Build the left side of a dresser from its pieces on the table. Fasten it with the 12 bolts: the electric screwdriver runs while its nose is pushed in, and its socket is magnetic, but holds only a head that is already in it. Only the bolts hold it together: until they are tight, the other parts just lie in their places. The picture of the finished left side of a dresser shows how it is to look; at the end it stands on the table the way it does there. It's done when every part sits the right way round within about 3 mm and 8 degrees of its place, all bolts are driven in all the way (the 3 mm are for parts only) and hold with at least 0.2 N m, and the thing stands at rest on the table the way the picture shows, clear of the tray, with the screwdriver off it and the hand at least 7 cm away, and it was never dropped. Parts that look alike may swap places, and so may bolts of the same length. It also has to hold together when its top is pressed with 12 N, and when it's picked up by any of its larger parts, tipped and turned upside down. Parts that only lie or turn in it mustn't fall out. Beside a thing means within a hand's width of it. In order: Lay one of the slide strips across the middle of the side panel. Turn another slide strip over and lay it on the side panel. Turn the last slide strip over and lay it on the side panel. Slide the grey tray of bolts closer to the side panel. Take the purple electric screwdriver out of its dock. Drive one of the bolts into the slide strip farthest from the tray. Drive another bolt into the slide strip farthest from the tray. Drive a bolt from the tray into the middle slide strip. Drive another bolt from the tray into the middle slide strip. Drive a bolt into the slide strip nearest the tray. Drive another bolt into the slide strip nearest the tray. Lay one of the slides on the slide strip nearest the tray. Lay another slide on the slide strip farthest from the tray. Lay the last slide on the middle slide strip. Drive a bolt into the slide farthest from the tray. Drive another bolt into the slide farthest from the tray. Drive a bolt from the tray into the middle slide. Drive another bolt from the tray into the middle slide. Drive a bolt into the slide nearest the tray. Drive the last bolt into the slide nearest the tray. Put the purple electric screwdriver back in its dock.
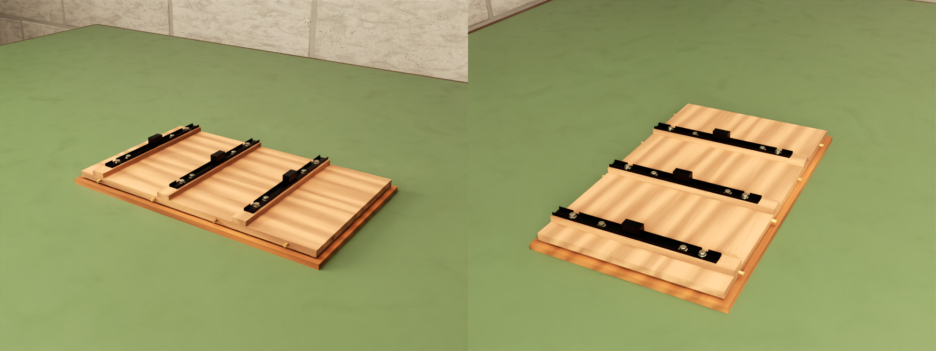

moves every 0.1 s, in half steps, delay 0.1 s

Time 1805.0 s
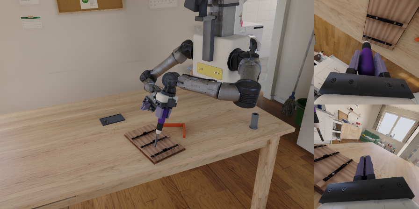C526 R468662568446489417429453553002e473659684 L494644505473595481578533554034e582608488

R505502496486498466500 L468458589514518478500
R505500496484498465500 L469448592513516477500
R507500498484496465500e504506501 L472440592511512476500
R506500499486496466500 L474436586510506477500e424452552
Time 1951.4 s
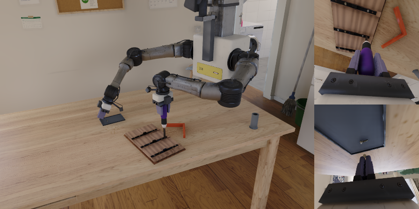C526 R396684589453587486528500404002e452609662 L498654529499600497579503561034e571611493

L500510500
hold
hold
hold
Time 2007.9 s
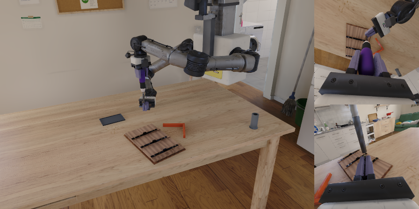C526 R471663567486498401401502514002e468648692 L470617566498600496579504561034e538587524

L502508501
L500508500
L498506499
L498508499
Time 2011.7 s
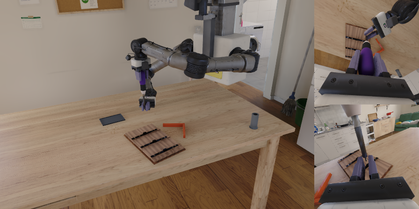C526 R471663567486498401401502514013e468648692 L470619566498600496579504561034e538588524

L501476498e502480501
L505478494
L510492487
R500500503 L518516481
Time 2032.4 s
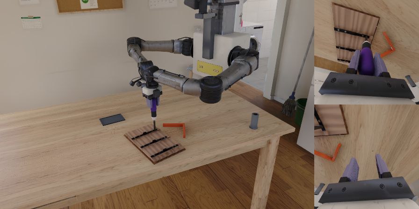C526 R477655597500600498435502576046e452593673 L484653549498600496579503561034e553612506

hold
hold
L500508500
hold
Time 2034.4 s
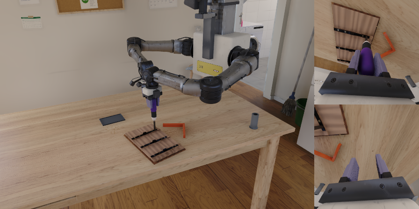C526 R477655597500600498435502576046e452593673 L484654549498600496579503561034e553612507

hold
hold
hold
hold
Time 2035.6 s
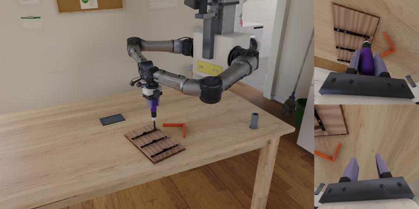C526 R477655597500600498435502576046e452593673 L484654549498600496579503561034e553612507

hold
hold
hold
hold
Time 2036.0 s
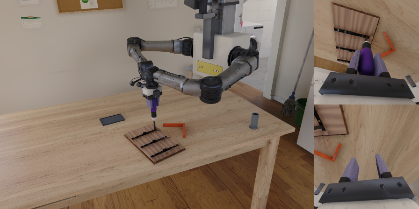C526 R477655597500600498435502576046e452593673 L484654549498600496579503561034e553612507

hold
hold
hold
hold
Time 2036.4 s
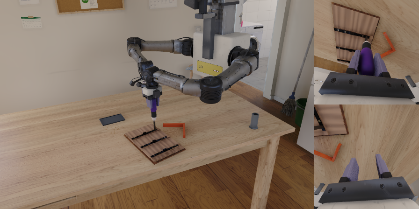C526 R477655597500600498435502576046e452593673 L484654549498600496579503561034e553612507

hold
hold
hold
hold
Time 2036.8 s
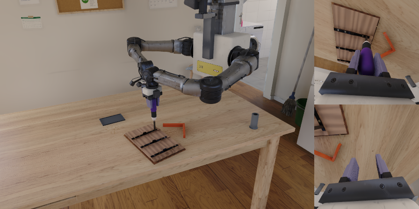C526 R477655597500600498435502576046e452593673 L484654549498600496579503561034e553612507

hold
hold
hold
hold
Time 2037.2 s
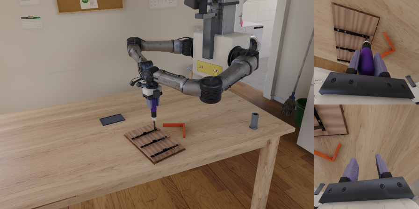C526 R477655597500600498435502576046e452593673 L484654549498600496579503561034e553612507

hold
hold
hold
hold
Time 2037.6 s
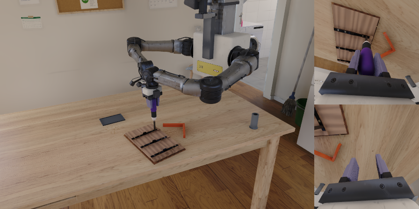C526 R477655597500600498435502576046e452593673 L484654549498600496579503561034e553612507

hold
hold
hold
hold
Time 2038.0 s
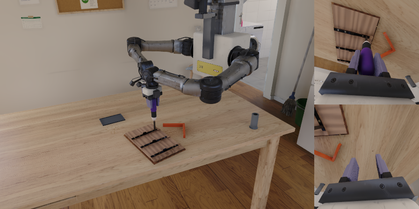C526 R477655597500600498435502576046e452593673 L484654549498600496579503561034e553612507

hold
hold
hold
hold
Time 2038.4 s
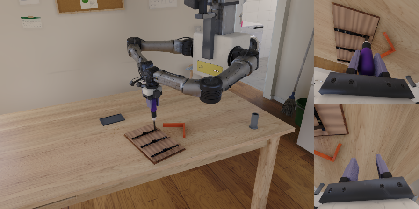C526 R477655597500600498435502576046e452593673 L484654549498600496579503561034e553612507

hold
hold
hold
hold
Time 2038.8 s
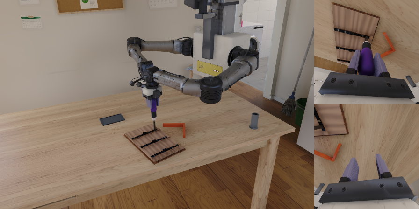C526 R477655597500600498435502576046e452593673 L484654549498600496579503561034e553612507

hold
hold
hold
L502506501
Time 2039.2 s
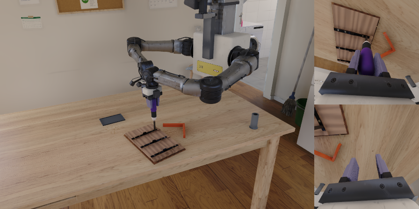C526 R477655597500600498435502576046e452593673 L484654549498600496579503561034e553612507

L502504501
L500502500
L501500498
L503500500499500502500
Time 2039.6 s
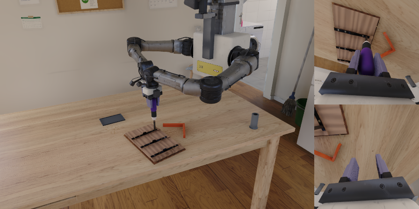C526 R477655597500600498435502576046e452593673 L484653549498600496579504561034e553612506

L505500504498500503500
L512502507494500508500
L519502512492500514500
L525504517489500517500
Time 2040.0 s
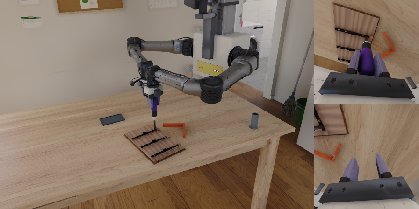C526 R477655597500600498435502576046e452593673 L486653550493600493579509561034e555612505

R500500500 L527506521487500520500
L530506521487500520500
L528504519487500520500
L526506518488500519500
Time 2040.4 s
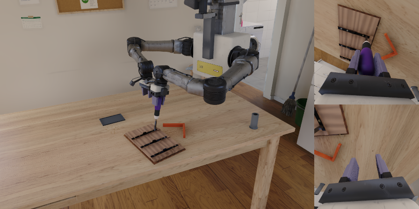C526 R477655597500600498435502576046e452593673 L492653554478596483576528559034e557612503

L521504516492500514500
L514498511495500509500
L508492506
L503484502499502502500
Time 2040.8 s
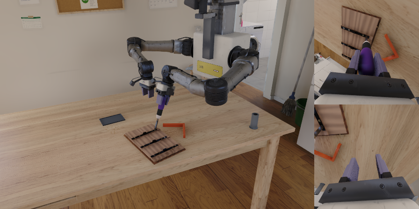C526 R477655597500600498435502576046e452593673 L495654557469592477573538557034e558612502

L502476501
L500470500499500502500
L501470498
L503474500
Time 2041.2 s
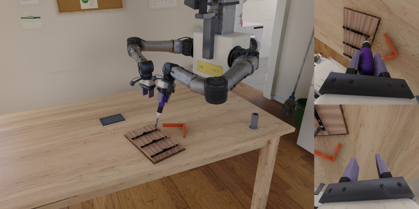C526 R477655597500600498435502576046e452593673 L496649557468592477573539557034e558609502

L502482501
L500490503
hold
hold
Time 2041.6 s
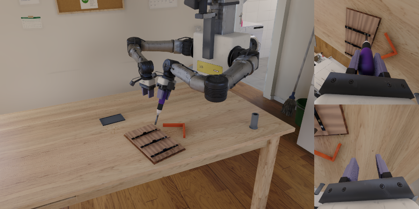C526 R477655597500600498435502576046e452593673 L496646558468592477573539557034e557608502

hold
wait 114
B500500503
B500500510
B500500518
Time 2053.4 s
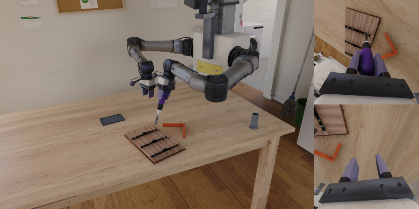C526 R477655596500600498434502575046e452593672 L497646557469592477572539557034e559608501

B500499526
B500499534
B500499541
B500499548
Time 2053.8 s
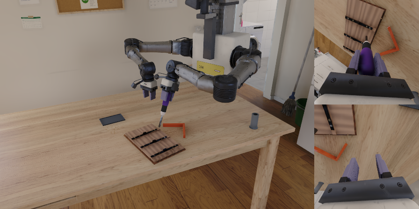C526 R481655586500600498427502569046e448593659 L504646548471592474566539564034e571608499

B499499554
B499499560
B499498565
B499498570
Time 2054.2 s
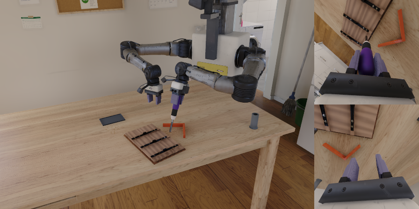C526 R490655568501600498416502555046e445593634 L519646535476592469554539575034e594608499

B499498574
B499498578
B499498581
B499499582
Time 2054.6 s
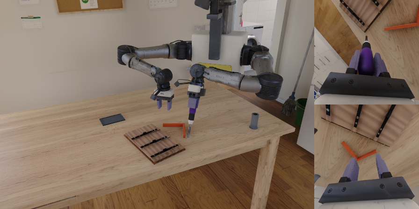C526 R506655548501600498406502534046e447593601 L542646523484592464535539585034e623608505

L500498500 B498499583
B498498584
B498498584
B498499583
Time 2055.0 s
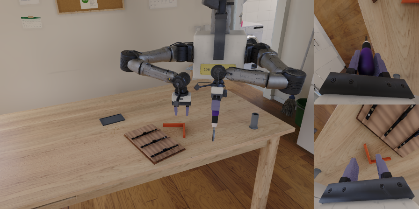C526 R528655531501600499400501509046e458593568 L570646516493592461513539591034e653608518

B498499581
B498499579
B498499576
B499499571
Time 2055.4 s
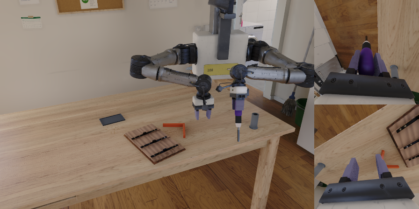C526 R554655521502600499401502486046e476593540 L597646516503592461491539592034e677608538

L500498500 B499500567
B499500561
B498500556
B498500550
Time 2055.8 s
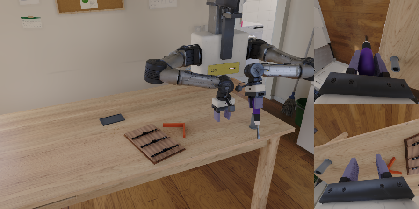C526 R575655517502600499406502467046e495593521 L619646520510592462474539588034e693608557

B499500543
B500500536
B500500529
B499500521
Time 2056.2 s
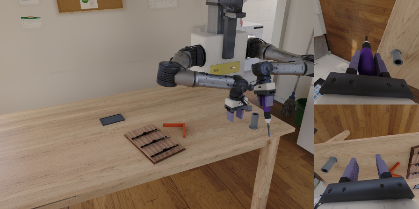C526 R588655516502600499410502457046e508593512 L631646525514592463464539585034e701608569

B499500513
hold
hold
hold
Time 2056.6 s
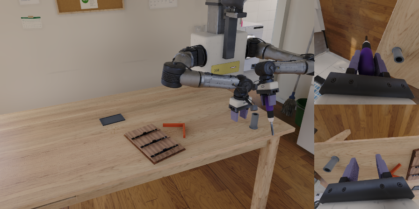C526 R590655517502600499411502455046e511593510 L634646526515592464462539584034e702608572

hold
hold
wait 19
L499496502
L499494507503504500500
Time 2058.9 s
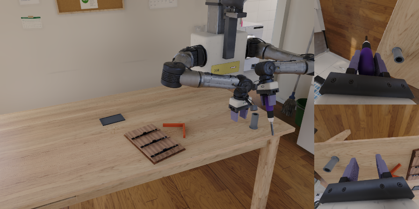C526 R590655517502600499411502455046e511593510 L633645526515592464462539584034e702608572

L496488518507508501500
L498480532510514500500
L497472546514516501500
L495462559520514503500
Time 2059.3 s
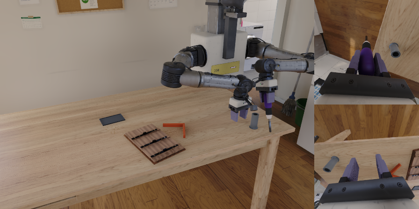C526 R590655517502600499411502455046e511593510 L633642532512595470470532590034e704606573

L493454568525510504500e511468506
L494450573525502507500e512446507
L495454572525494507500
L494462566522488507500e508470506
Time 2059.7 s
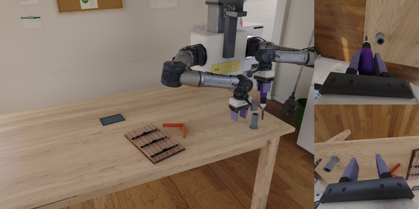C526 R590655517502600499411502455046e511593510 L631633548507599487471514595034e706598575

Re500502500 L494468554517484508500
L497482536511484506500
L500494523508488503500
L499498512
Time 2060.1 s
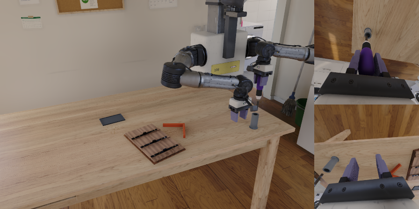C526 R590655517502600499411502455046e511593510 L631629557503600497461504592034e707596576

L499506502
hold
L500500500
hold
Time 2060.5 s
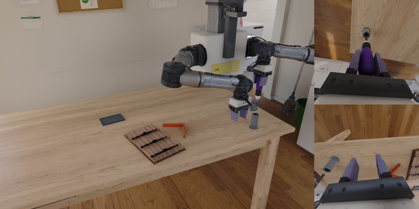C526 R590655517502600499411502455046e511593510 L630630557503600497460504592034e707597576

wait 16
L501502498
L501506498
L503514500
L503524500
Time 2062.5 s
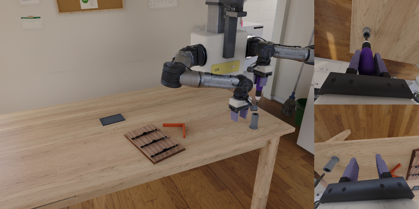C526 R590655517502600499411502455046e511593510 L631632557503600497460504592034e708598576

L502532501
L500536500
L500540500
L499544502
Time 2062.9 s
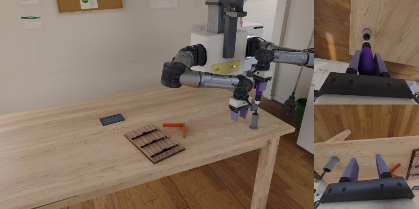C526 R590655517502600499411502455046e511593510 L631640557503600497460504592034e708603577

L497546500
L498544499
L503538500
L504530501
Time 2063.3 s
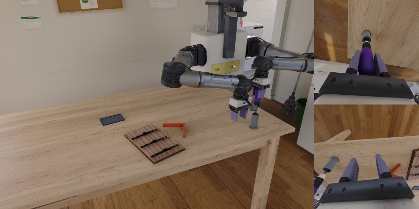C526 R590655517502600499411502455046e511593510 L631649557503600497460504592034e708610578

L502520501
L500510500
L500502500499500502500
hold
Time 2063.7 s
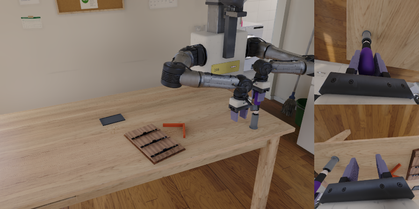C526 R590655517502600499411502455046e511593510 L631653557503600497460504592034e709612578

hold
hold
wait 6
L501500498
L501502498
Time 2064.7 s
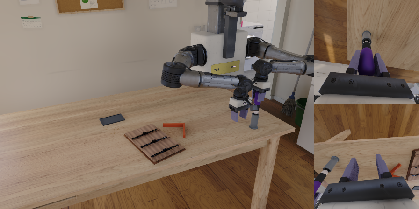C526 R590655517502600499411502455046e511593510 L631653557502600497460504592034e709612579

L500506500
L499508502
L499508502
L500508500
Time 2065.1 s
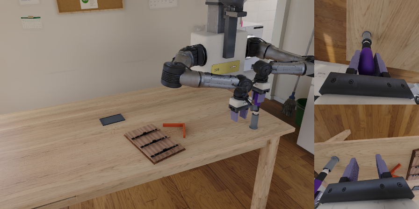C526 R590655517502600499411502455046e511593510 L631655557502600497460504592034e709613579

L501510498
L501510498
L500508500
L501506498
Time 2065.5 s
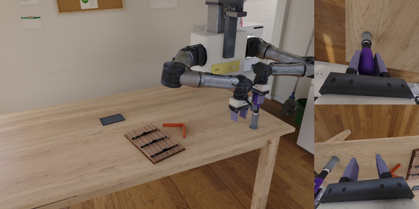C526 R590655517502600499411502455046e511593510 L631657557502600497461503592034e709614579

L501498498500500500500
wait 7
L501500498498500499528
hold
hold
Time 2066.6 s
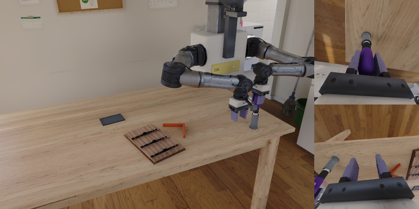C526 R590655517502600499411502455046e511593510 L631657557502600497461503592034e709614579

hold
hold
hold
hold
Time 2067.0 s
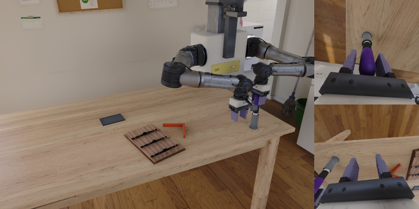C526 R590655517502600499411502455046e511593510 L631657557502600497460504592060e709614579

hold
L500498500
L499494502
L499486502
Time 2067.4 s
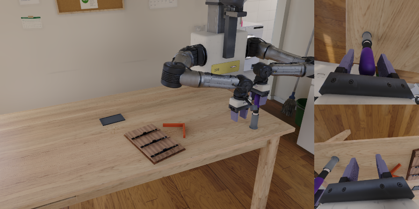C526 R590655517502600499411502455046e511593510 L631656557502600497460504592062e709614579

L500472500
L501458498
L500444497
L498438499
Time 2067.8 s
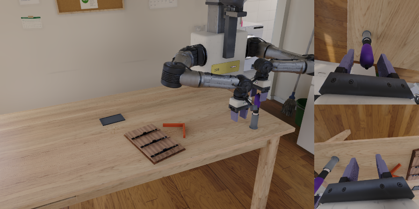C526 R590655517502600499411502455046e511593510 L631648557502600497461504592062e709609578

L499442502
L500450503
L500464500
L498478499
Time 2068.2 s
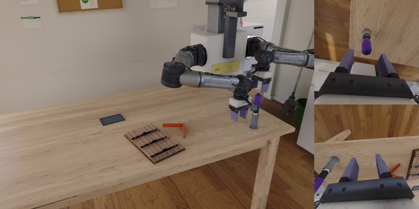C526 R590655517502600499411502455046e511593510 L631637557502600497461504592062e708602577

L500490500
hold
hold
hold
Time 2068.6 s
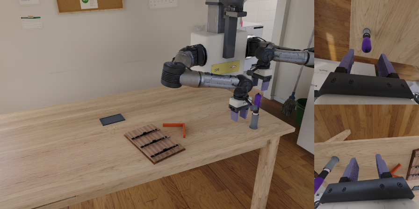C526 R590655517502600499411502455046e511593510 L631635557502600497461504592062e708601577

hold
hold
hold
hold
